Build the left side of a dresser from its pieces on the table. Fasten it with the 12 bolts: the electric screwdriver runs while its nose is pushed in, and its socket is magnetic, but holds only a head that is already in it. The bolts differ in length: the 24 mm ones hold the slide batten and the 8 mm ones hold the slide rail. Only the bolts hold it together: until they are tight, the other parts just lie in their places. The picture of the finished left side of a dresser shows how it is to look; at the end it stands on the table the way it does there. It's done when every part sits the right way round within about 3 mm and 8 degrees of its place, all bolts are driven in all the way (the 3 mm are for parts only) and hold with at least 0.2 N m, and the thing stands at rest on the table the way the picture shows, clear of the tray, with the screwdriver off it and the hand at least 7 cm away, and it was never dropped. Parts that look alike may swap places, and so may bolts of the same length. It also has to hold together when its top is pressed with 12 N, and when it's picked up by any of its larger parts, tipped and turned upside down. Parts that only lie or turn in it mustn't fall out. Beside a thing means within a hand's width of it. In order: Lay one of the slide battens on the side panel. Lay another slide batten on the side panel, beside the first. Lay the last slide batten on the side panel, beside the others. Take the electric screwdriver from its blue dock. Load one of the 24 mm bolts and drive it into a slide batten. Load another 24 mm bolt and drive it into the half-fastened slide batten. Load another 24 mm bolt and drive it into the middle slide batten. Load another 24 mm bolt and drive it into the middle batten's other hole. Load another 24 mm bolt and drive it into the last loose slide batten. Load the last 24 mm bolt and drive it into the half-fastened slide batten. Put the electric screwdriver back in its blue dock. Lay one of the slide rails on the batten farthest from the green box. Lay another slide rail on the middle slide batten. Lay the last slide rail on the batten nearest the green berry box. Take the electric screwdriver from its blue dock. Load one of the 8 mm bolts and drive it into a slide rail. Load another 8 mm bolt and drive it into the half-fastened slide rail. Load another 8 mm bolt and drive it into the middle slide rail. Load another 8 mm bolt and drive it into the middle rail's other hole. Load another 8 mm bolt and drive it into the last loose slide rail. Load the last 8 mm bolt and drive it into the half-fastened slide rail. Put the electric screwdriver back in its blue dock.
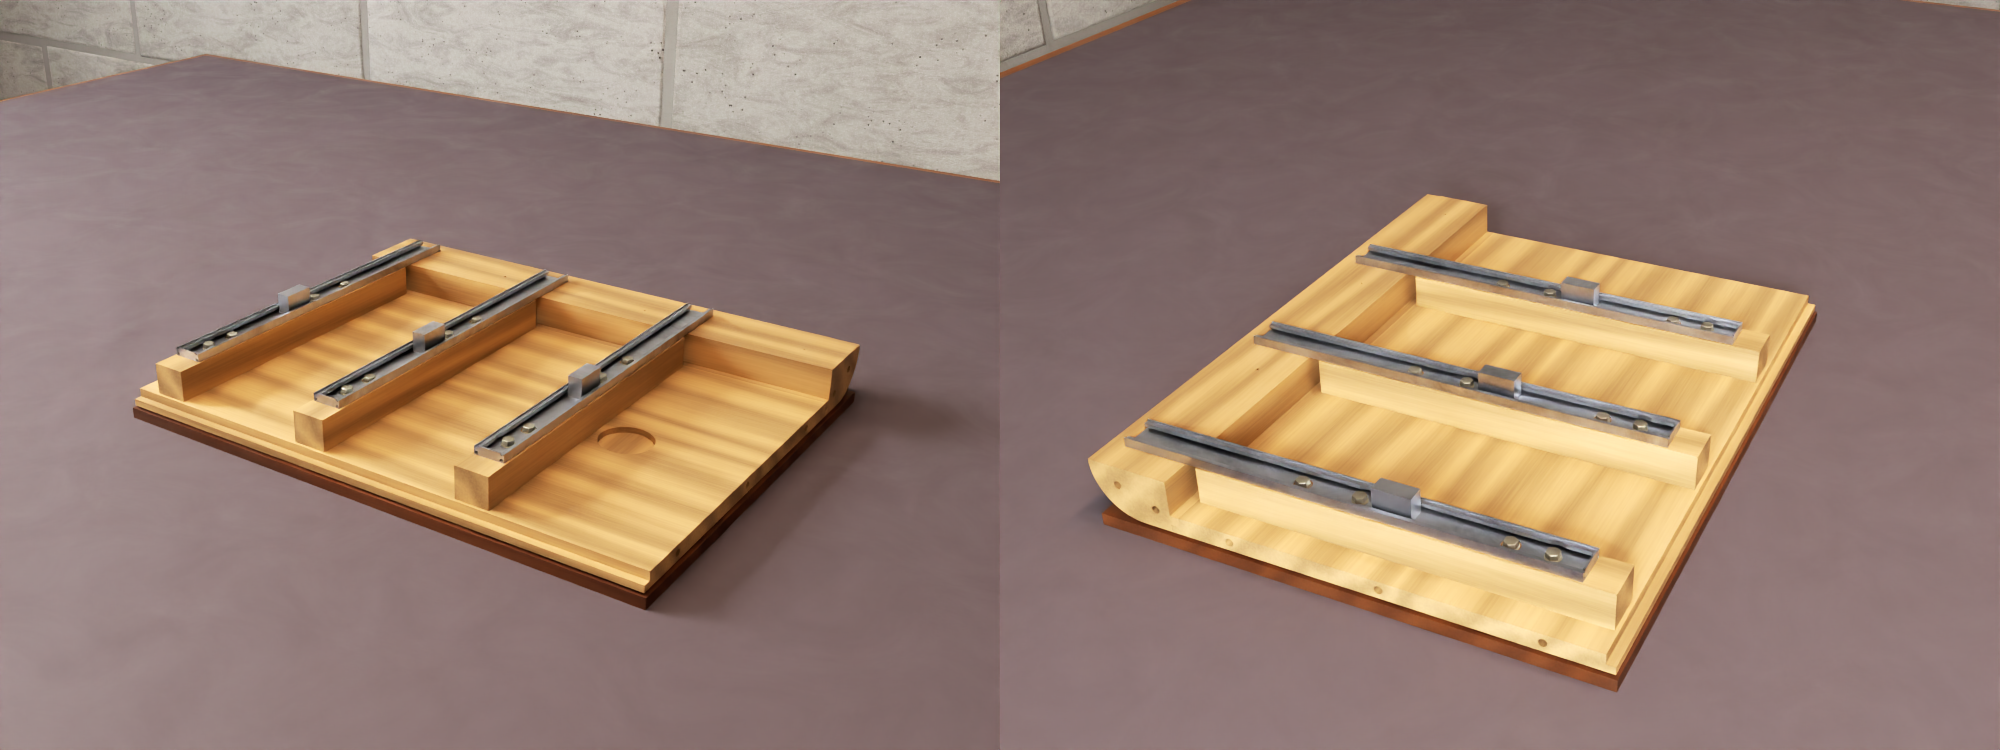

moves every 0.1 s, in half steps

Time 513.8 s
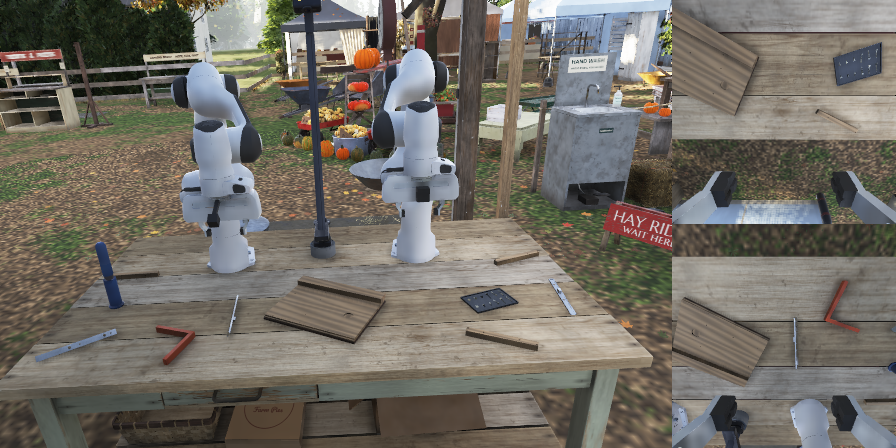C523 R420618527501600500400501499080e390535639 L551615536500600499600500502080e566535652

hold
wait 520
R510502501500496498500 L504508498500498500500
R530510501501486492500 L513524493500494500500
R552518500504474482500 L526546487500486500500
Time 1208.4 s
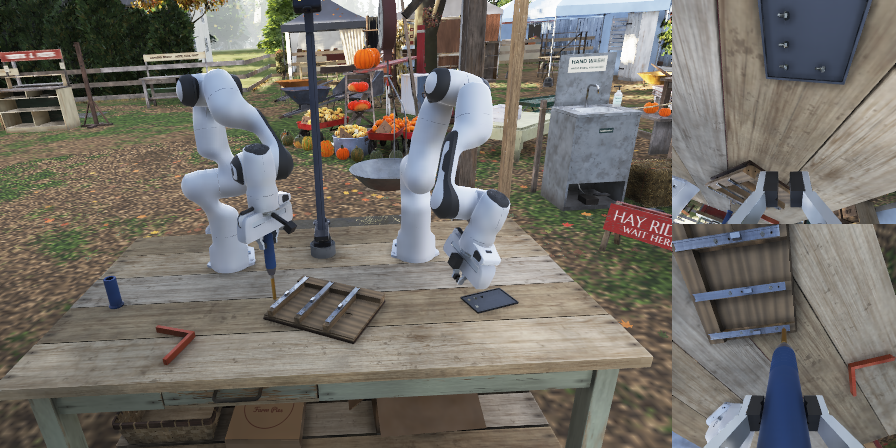C523 R443640553501600501443501418032e392535646 L583676551470595512525520405009e596543627

L520514516481558494500
L520514516483558494500
L522514519485560492500
L522514517485560492500
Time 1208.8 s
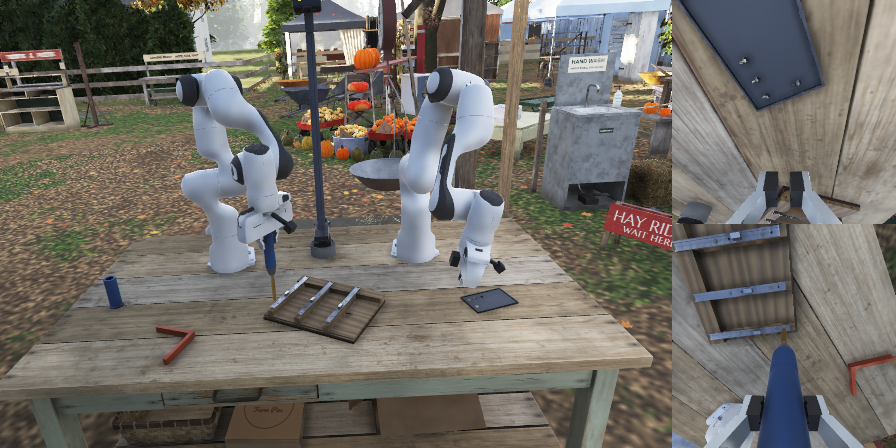C523 R443640553501600501443501418032e392535646 L588679554480597511481507402009e597543628

L524516519487558494500
L524516519487558494500
L524516519487560492500
L524518519489560493500
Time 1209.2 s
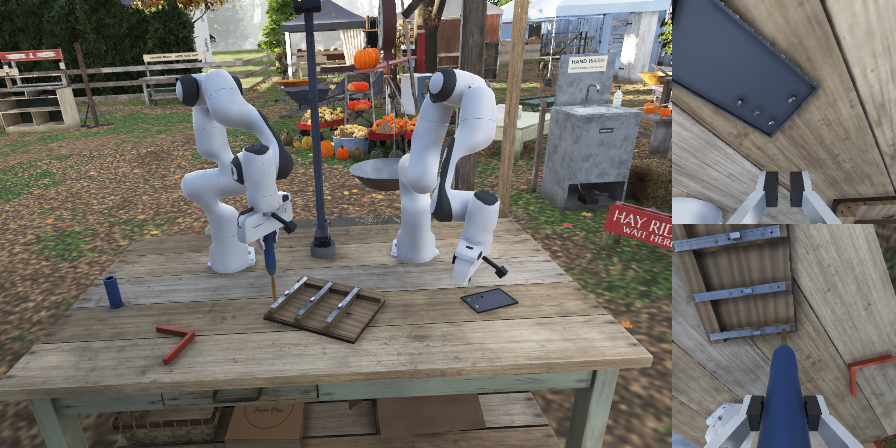C523 R443640553501600501443501418032e392535646 L592682558488599508445500417009e599543629

L526520519489560493500
L526524521489560493500
L526526521491556493500
L526530519491548493500
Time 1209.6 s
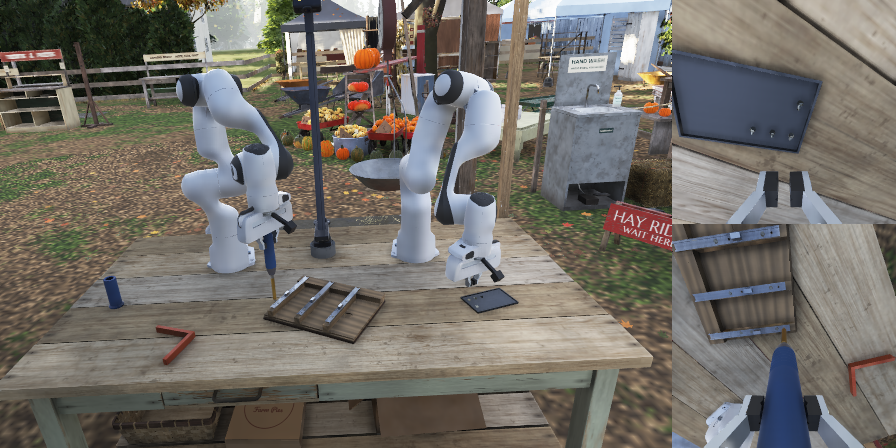C523 R443640553501600501443501418032e392535646 L598687563497600503411498455009e602545629

L517530512494532495500
L507528505498514498500
L502518500498504498500
hold
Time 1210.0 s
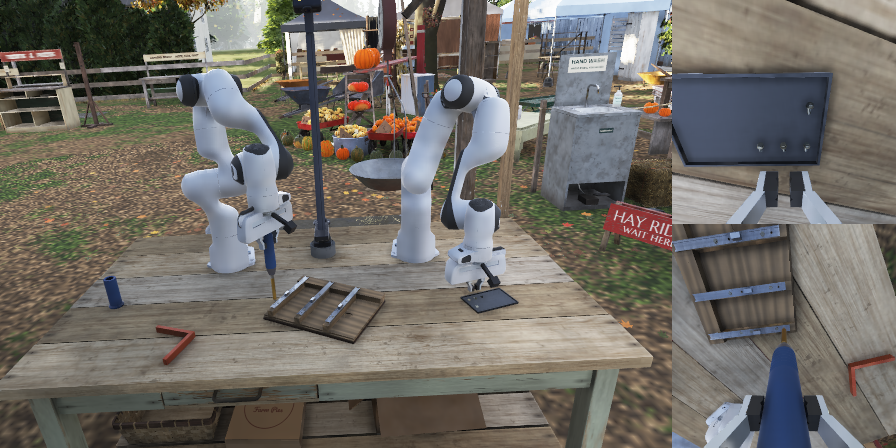C523 R443640553501600501443501418032e392535646 L601692564499600500405499469009e607549626

L500500500
hold
hold
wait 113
R498500502 L500504500
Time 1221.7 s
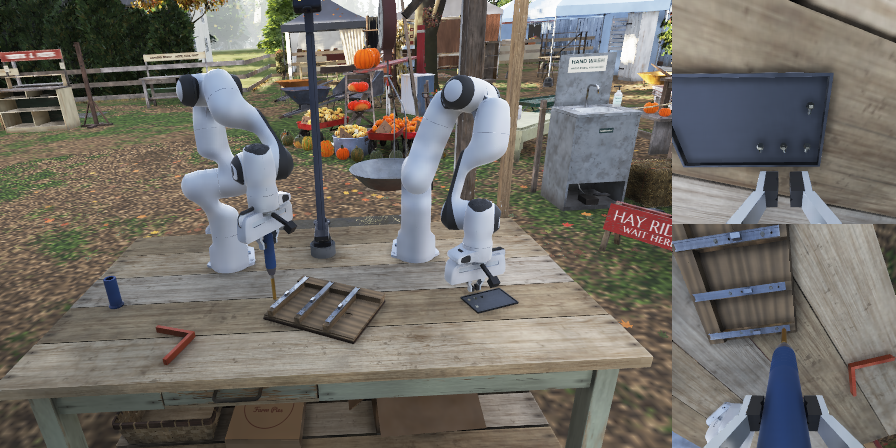C523 R443640553501600501443501418032e392535646 L601693564500600500405499469009e607549626

R498504504 L500514500
R498508504 L500520500
R500510502 L500522498
R500510500 L500518500500498500500
